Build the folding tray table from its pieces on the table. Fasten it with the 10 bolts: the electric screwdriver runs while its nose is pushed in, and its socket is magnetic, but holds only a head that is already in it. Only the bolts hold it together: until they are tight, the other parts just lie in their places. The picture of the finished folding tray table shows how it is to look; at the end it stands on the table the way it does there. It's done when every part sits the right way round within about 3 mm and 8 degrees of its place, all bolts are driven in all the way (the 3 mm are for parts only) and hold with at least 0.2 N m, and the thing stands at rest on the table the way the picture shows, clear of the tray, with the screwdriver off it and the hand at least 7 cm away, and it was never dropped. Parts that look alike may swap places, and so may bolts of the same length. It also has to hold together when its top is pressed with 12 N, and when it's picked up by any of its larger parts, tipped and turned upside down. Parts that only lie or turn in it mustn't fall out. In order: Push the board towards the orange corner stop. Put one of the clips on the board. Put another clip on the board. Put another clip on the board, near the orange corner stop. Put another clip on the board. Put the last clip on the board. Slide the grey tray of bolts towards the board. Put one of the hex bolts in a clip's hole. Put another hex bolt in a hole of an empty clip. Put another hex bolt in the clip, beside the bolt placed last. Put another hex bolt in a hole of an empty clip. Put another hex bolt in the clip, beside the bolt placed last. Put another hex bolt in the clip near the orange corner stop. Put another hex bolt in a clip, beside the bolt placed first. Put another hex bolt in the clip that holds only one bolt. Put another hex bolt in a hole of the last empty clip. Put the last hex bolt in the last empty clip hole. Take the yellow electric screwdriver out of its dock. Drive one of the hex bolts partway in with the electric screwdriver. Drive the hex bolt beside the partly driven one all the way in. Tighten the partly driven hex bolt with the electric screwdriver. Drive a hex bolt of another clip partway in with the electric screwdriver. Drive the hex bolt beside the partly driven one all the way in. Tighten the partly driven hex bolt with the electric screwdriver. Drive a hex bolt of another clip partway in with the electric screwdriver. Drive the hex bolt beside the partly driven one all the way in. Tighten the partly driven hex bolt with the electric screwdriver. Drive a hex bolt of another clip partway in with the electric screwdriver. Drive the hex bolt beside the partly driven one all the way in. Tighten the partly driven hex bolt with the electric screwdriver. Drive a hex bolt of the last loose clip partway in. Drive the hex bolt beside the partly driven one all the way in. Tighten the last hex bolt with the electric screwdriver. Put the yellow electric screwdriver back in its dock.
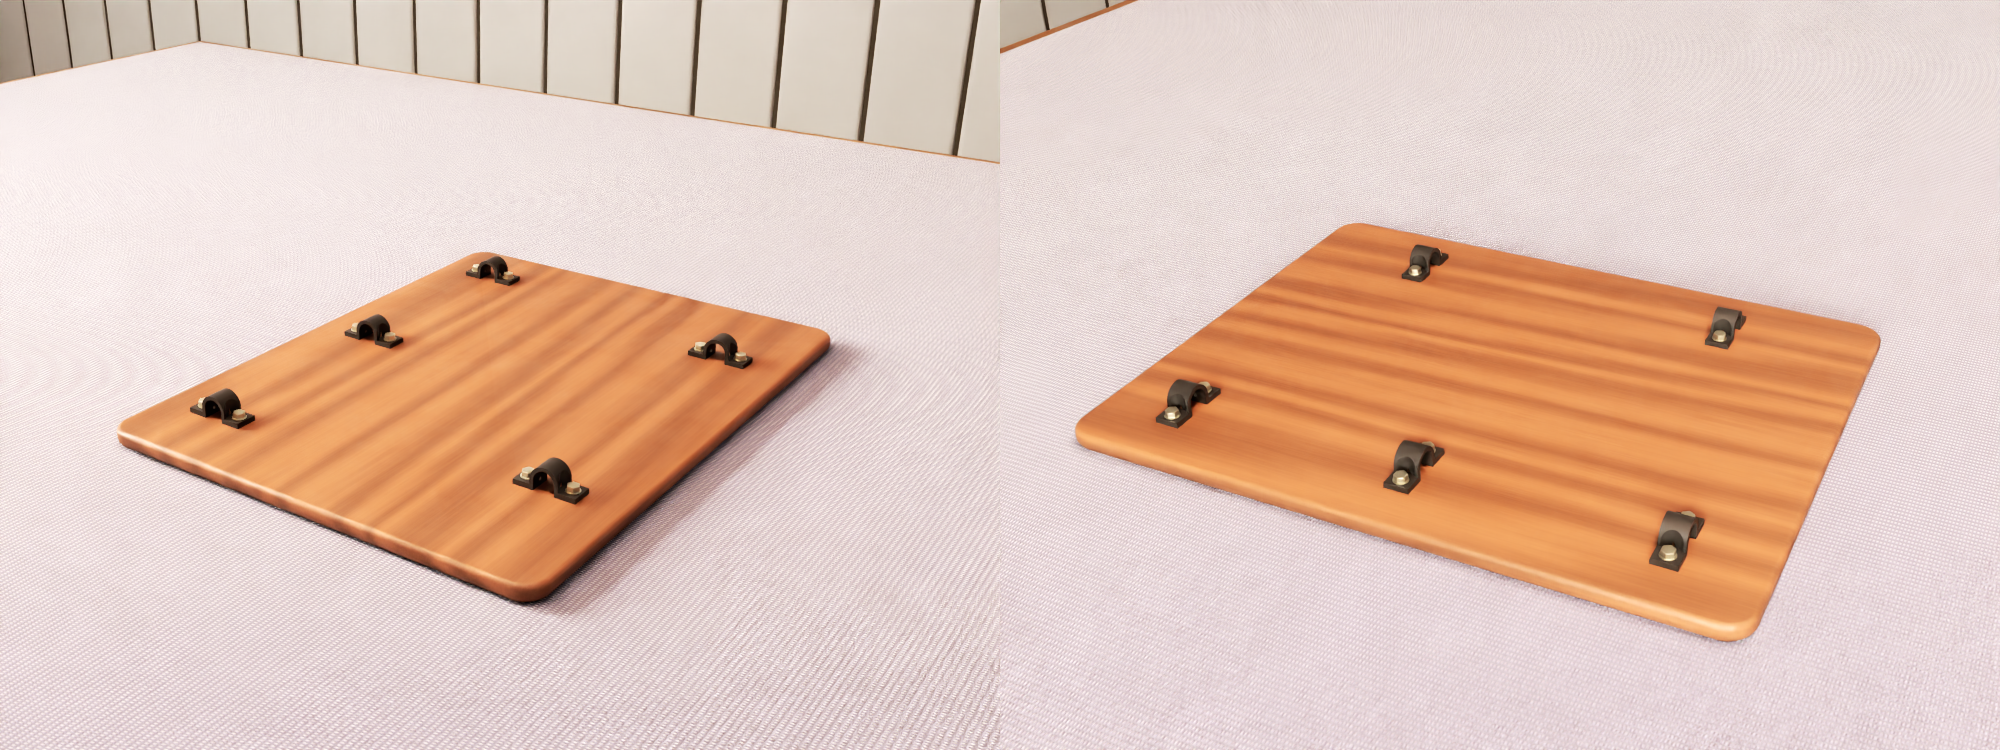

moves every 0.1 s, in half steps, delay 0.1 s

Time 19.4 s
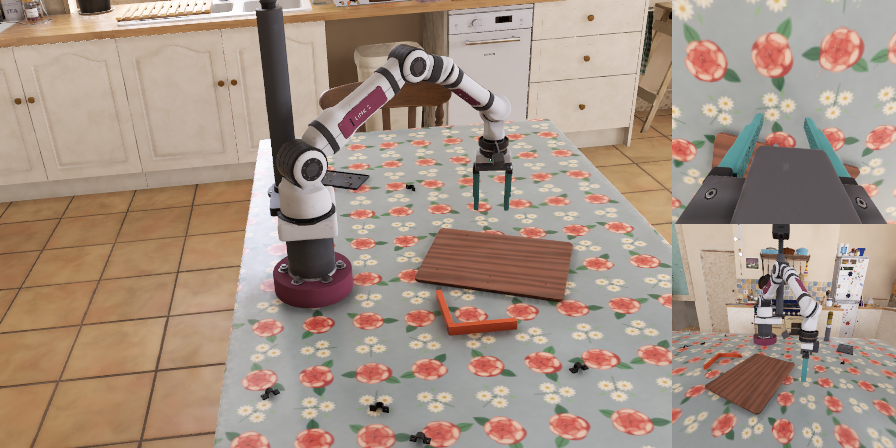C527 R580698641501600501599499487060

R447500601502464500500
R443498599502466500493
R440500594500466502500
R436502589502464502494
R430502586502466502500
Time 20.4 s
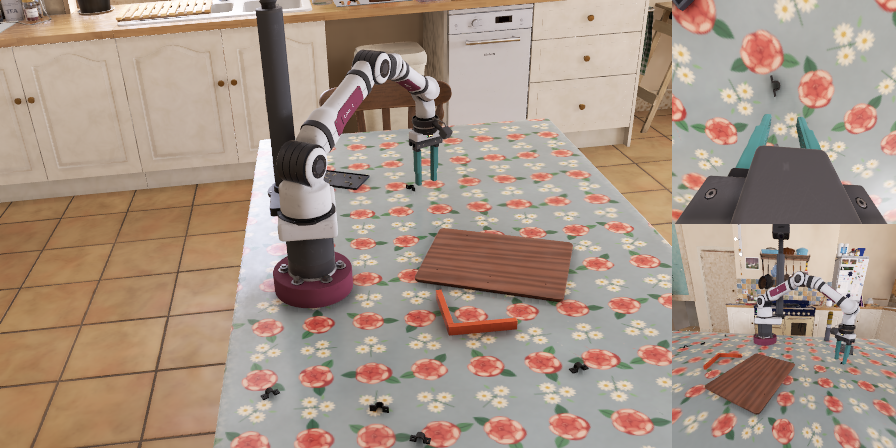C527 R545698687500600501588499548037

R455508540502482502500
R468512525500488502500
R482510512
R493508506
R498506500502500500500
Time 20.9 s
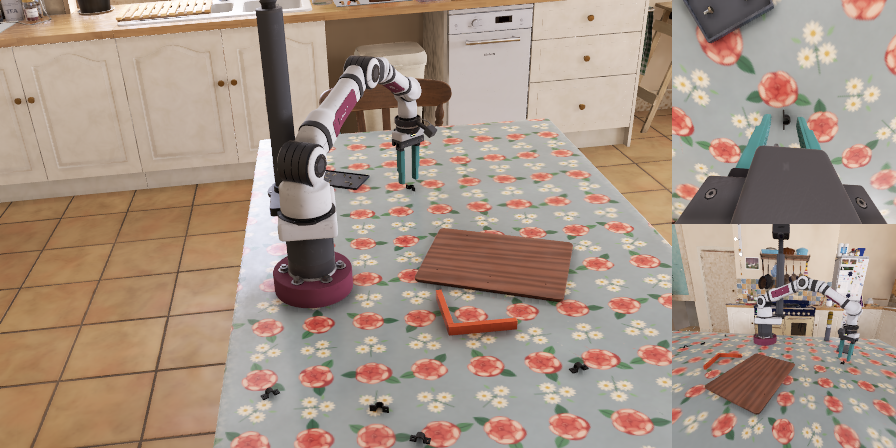C527 R536701695500600501581500558037

hold
hold
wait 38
R500500500500500500497
R504500499500498500500
R506502499500494500494
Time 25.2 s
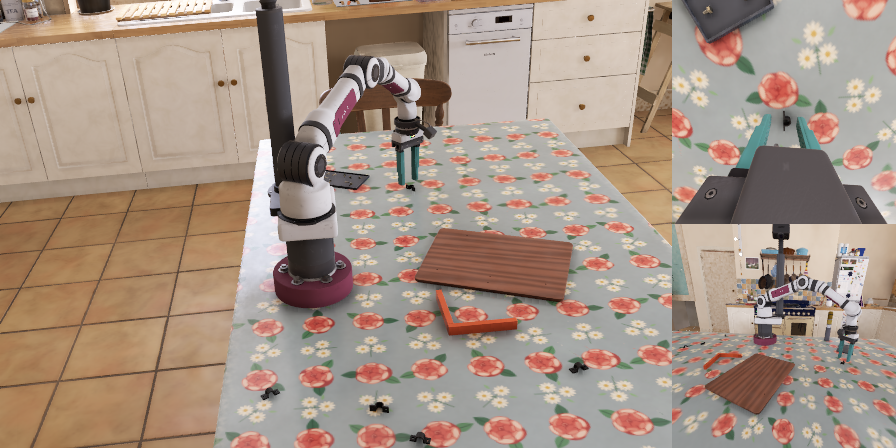C527 R536701695500600502581499558036

R507504496500492500500
R509506496500490500500
R510504498500490500500
R508502498500492500500
hold
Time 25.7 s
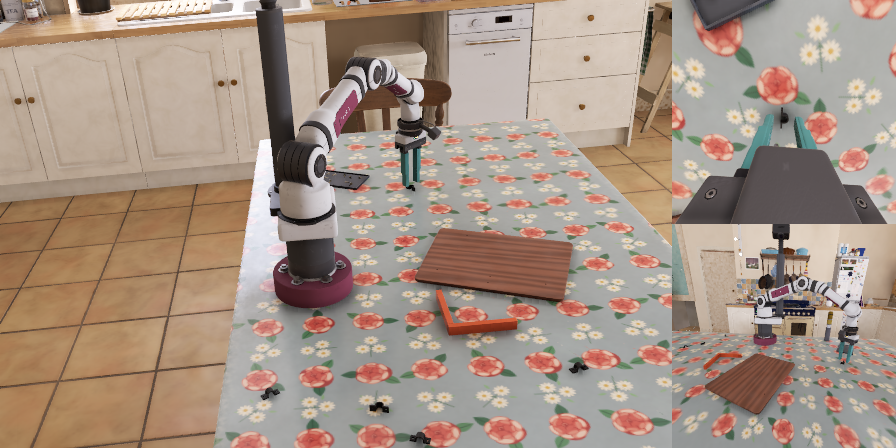C527 R538702694500600501577499564030

R502500502500498500503
hold
hold
R500500498500500500497
hold
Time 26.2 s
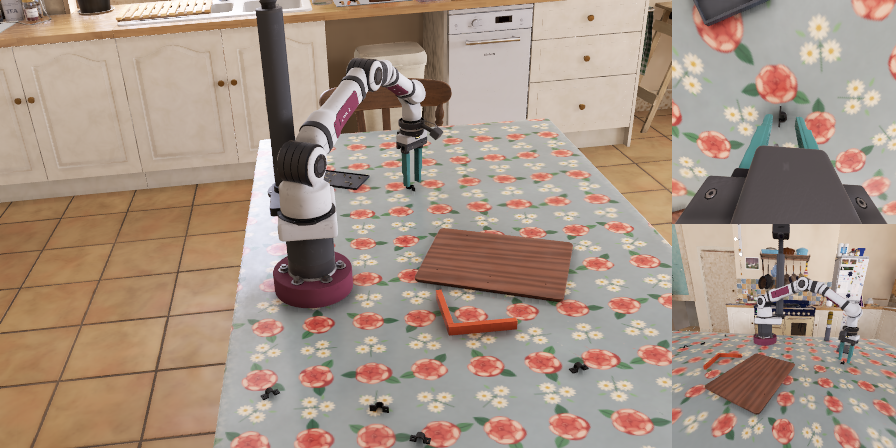C527 R539702694500600501575499566033

R500500500
hold
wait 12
R500504500
R498510498500496498500
R498512498500494498500
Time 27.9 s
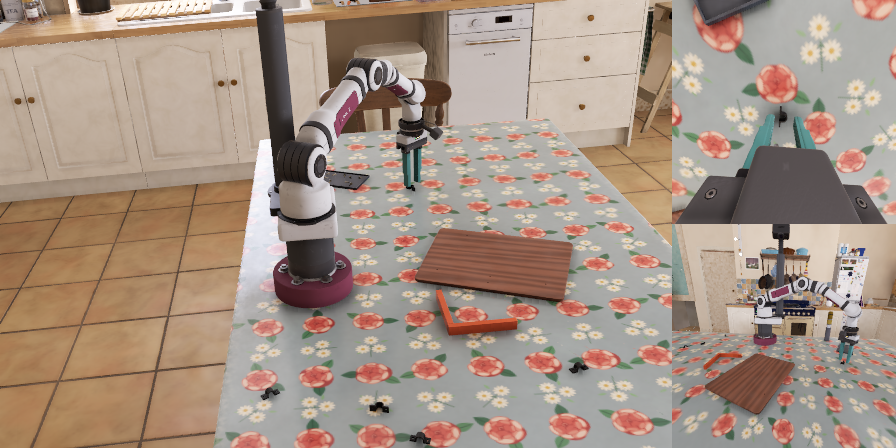C527 R539703694500600501575499566028

R498510500500496500500
R498510500
R500510500
R500510502
R502510502
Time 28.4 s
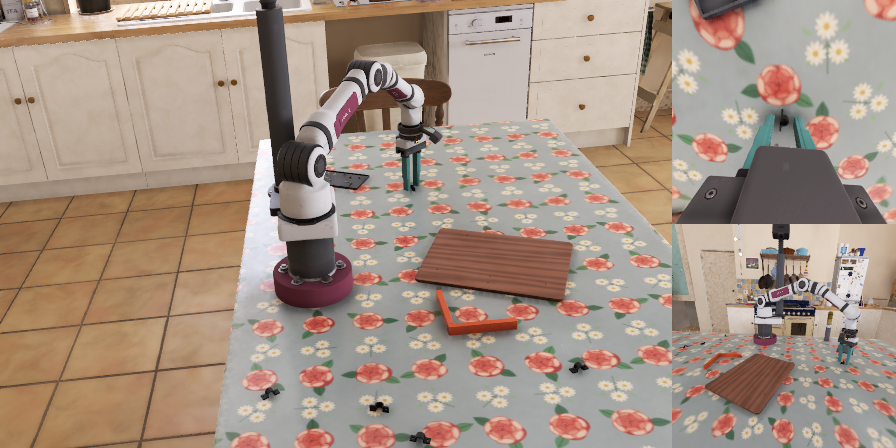C527 R538705694500600501573499568028

R500508500
R500504498
R500500500
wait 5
R500500500500500500472
hold
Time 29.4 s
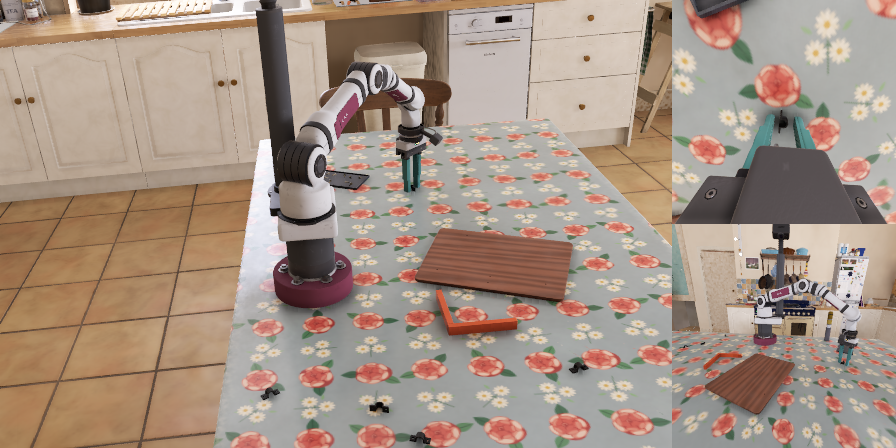C527 R538707694500600501573499568028

hold
hold
hold
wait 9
R500494500
R500488500
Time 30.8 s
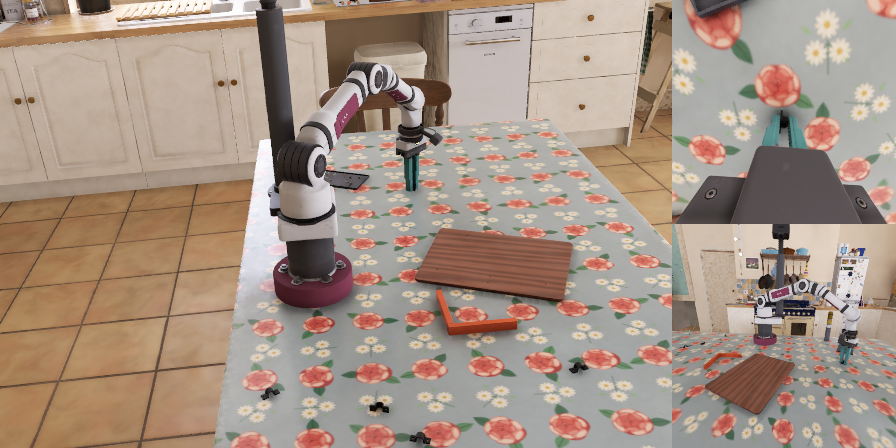C527 R538707694500600501573499568012

R502478498
R503470495500502500500
R511466485500508500500
R523466473498516500500
R535472452498526500500
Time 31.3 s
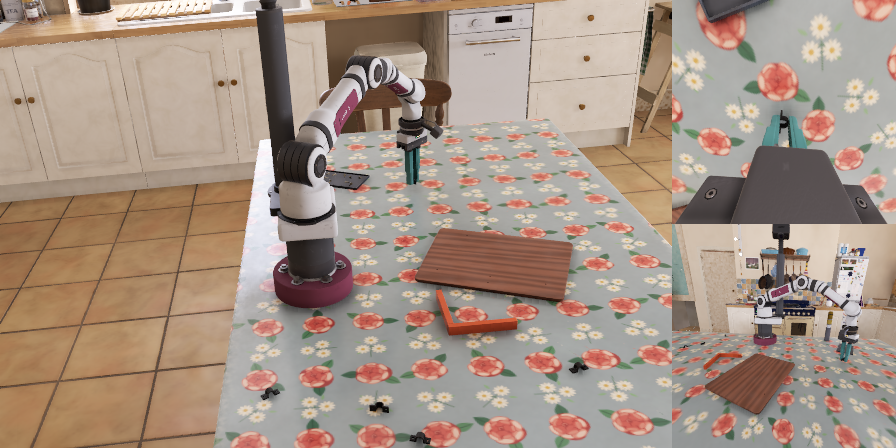C527 R539700693500600502575499566012

R544480434498534500500
R549484421500540500500
R550488414498544500500
R549490408498546500500
R546492403498548500500
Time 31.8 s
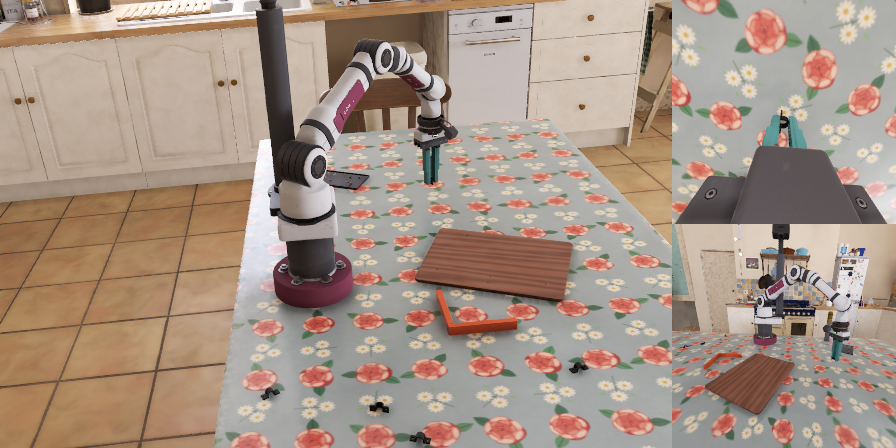C527 R551695676500600502592499540012

R541494400498548500500
R538498396496550501500
R534502395496550501500
R532504396498552500500
R524502395498552498500
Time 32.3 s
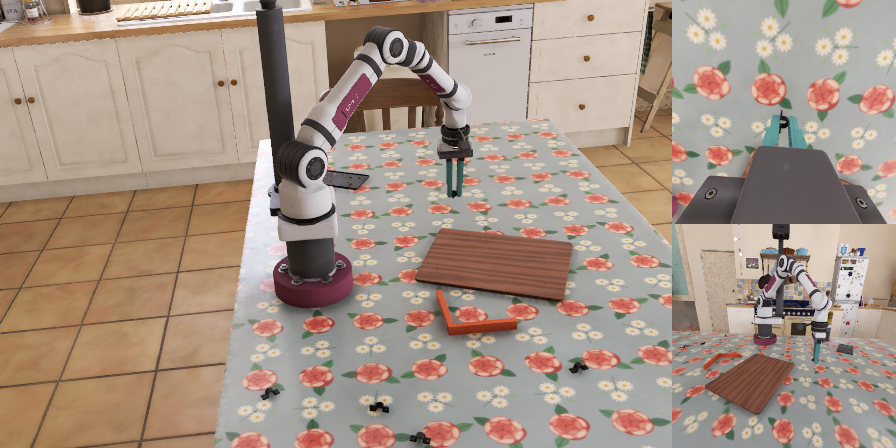C527 R562694650500600502600500497012

R515502393498552500500
R508504388496554501500
R503506387496556501500
R496510393498554500500
R490514402498552500500
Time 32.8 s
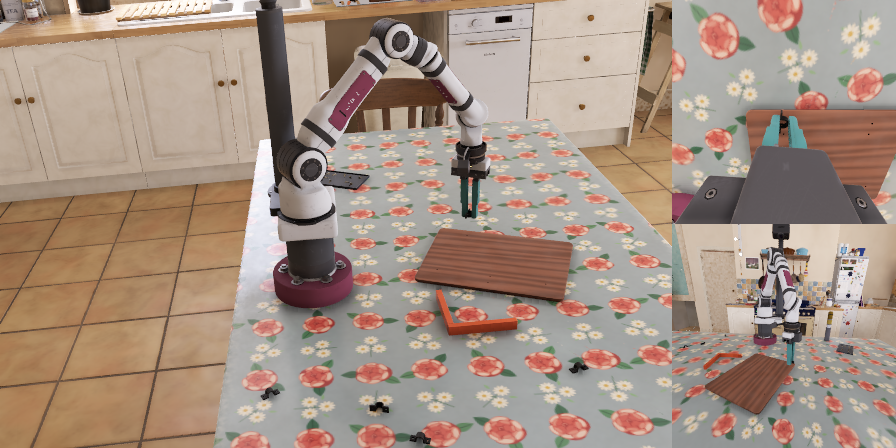C527 R566695622501600502587500451012

R486518419496544501500
R487522435496536501500
R491524457498524500500
R495522476498514500500
R496518493
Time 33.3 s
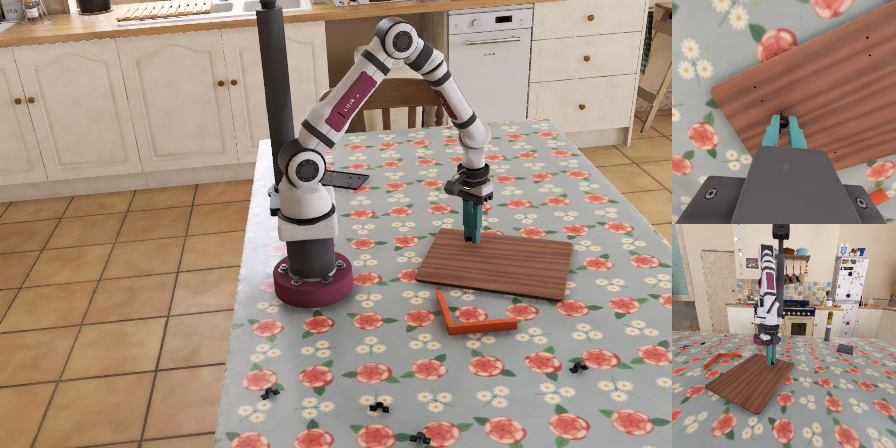C527 R564700602501600501564500423012

R500512498
R500508500
R500502500
hold
hold
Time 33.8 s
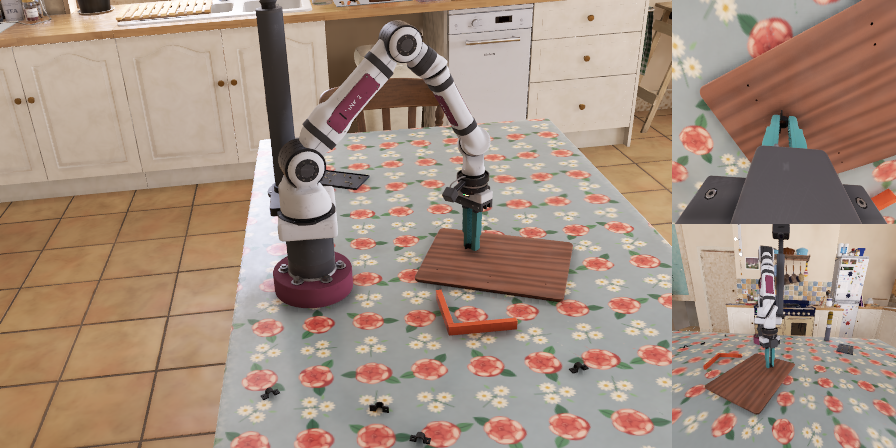C527 R563702601501600500562499422012

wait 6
R500502500
hold
R500504500
hold
R500502500
R500502500
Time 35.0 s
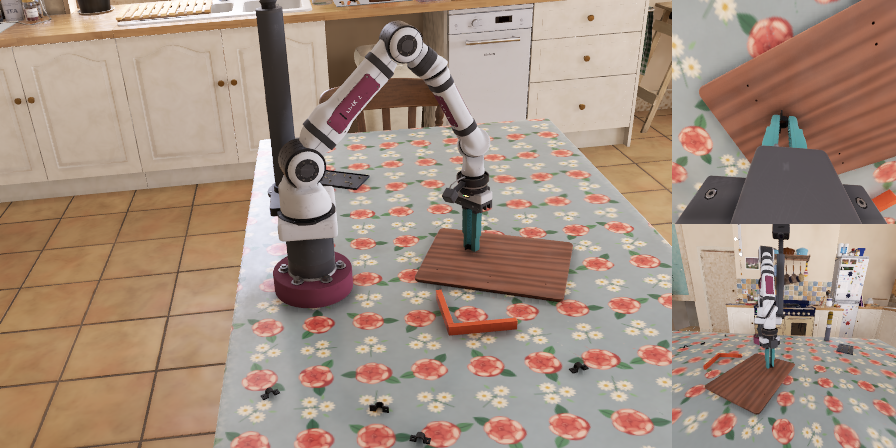C527 R563703601501600500562500422012

hold
R500502500
R500504500
hold
R500502500
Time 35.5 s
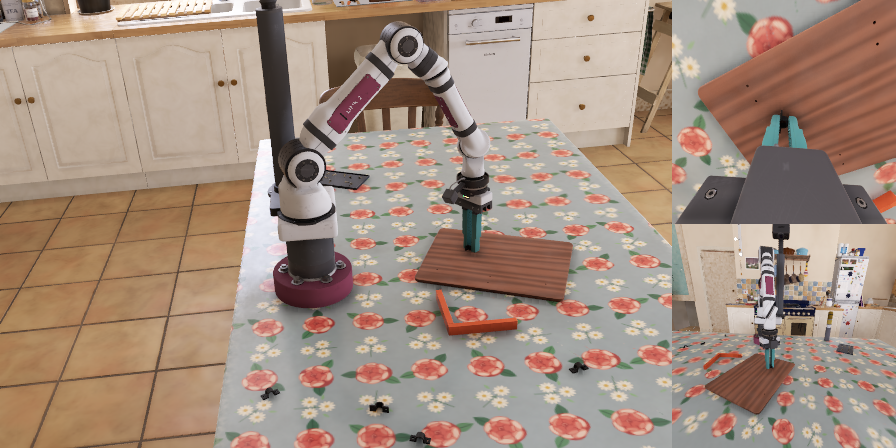C527 R563704601501600500562499422012

R500502500
hold
R500502500
R500504500
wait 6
R500504500502500500515
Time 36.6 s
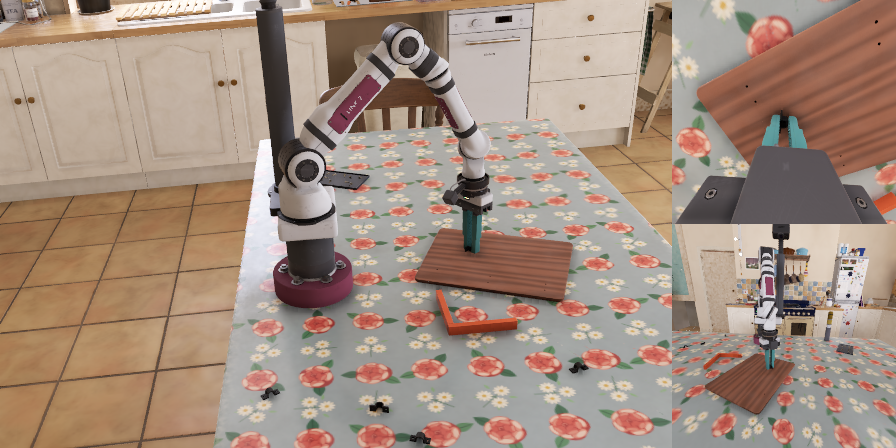C527 R563704601501600500562500422012

R500504500502500500509
hold
hold
R500502500
R500498500
R500490500
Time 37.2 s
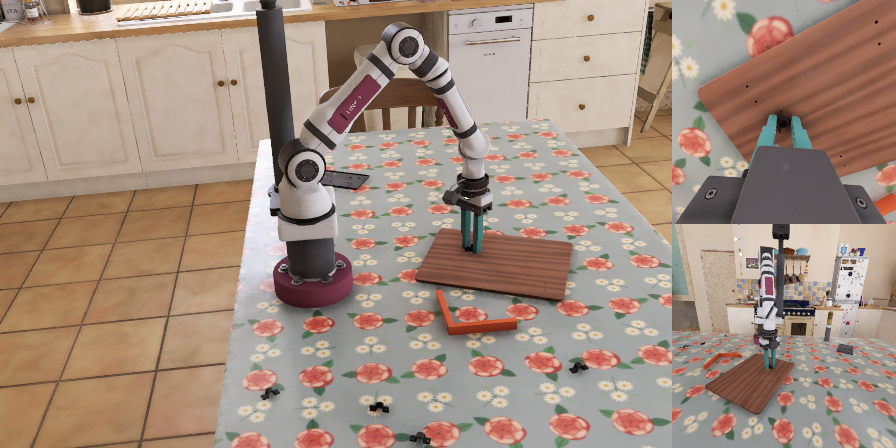C527 R563704601501600501562500422021

R498480500
R498478500
R500484500
R500490500
hold
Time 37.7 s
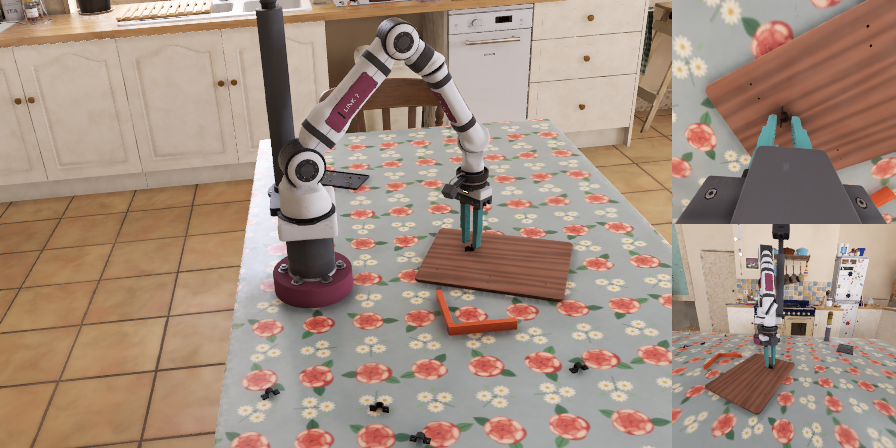C527 R563700601501600501562500422021

hold
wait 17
R500496500500498500500
R502492498500494498503
R502492498502484498500
R500494500505474495507
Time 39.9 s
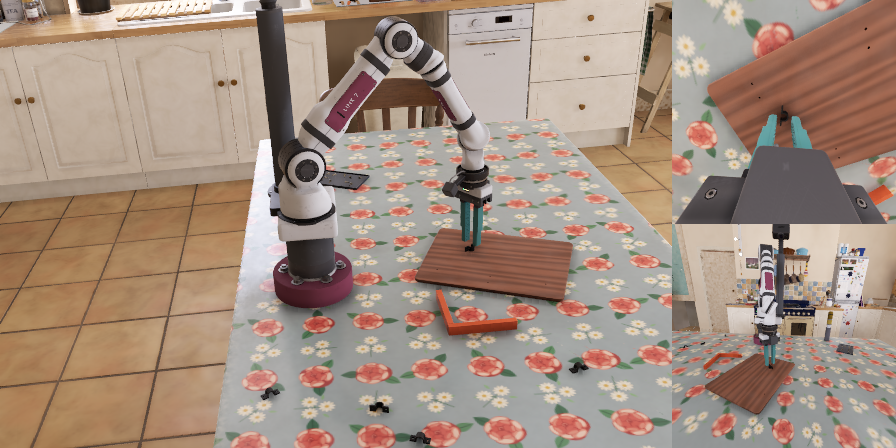C527 R563699601501600501564500423021

R500494502509464494500
R500494502509456494505
R500496500509452494500
R500498498511454494505
R500498498511456494500
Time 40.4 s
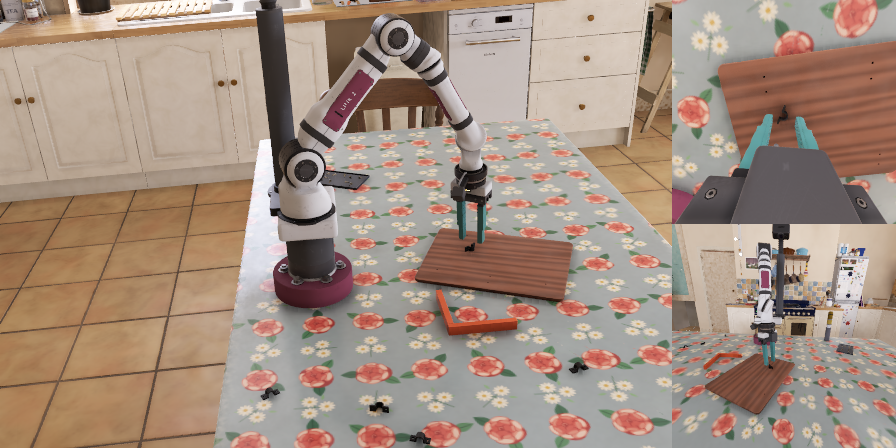C527 R563697601505599510588500452038

R500498498511456494504
R500498500511454496500
R500498500512452498504
R500500500512450500500
R502500500515446501503
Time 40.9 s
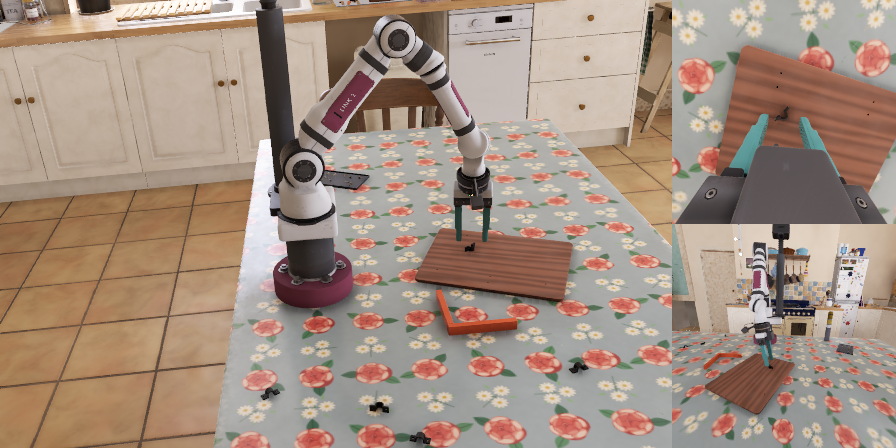C527 R563697601503598520599499487046

R502500502517440503500
R500498502517436503500
R500502500517436503500
R500506500515440505500
R500510500511454506500
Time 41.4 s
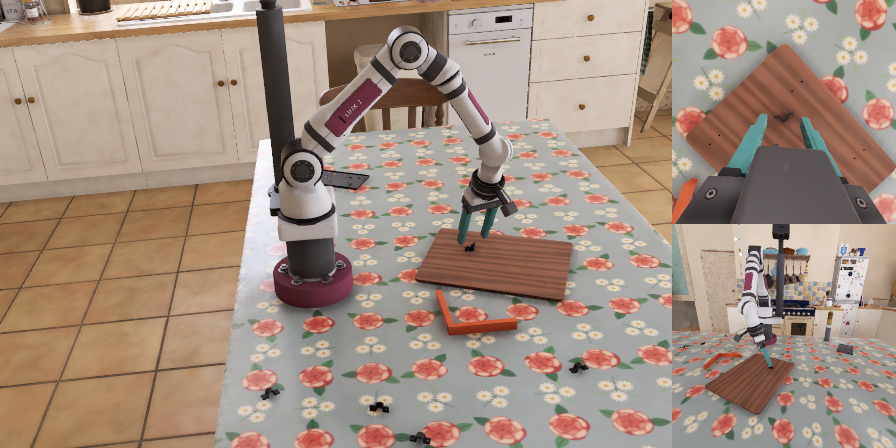C527 R564697601487594531592500540049

R500512498509468504500
R500512498504482501500
R500510500
R500506502500498500500
hold
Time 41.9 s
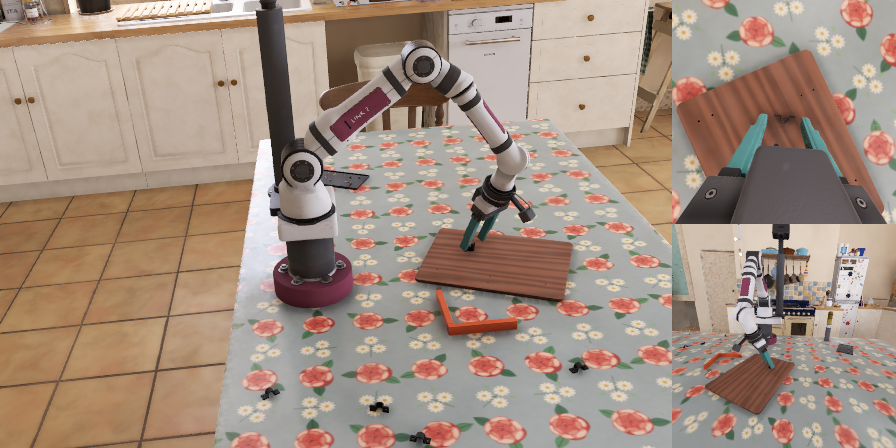C527 R564700601475591532578499563049

hold
hold
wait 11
R500504500500502500500
R500508500500504500503
R500512502500504500500
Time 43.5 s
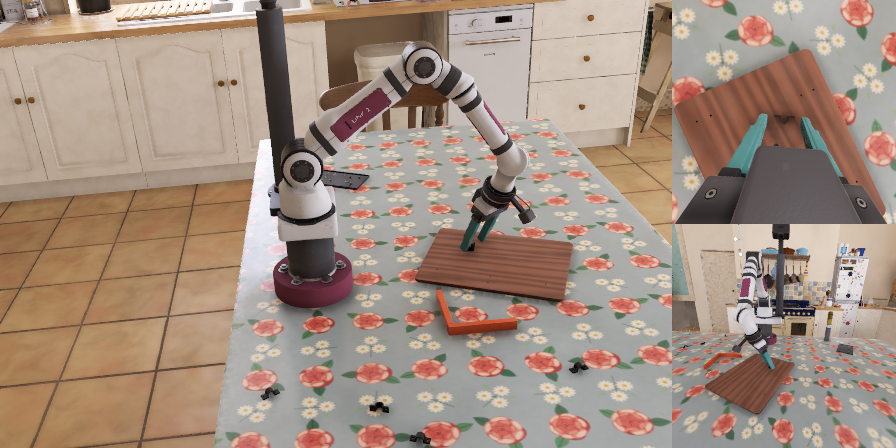C527 R564701601475591532578499562049

R500512502
R500510502500502500496
R500506500
hold
hold
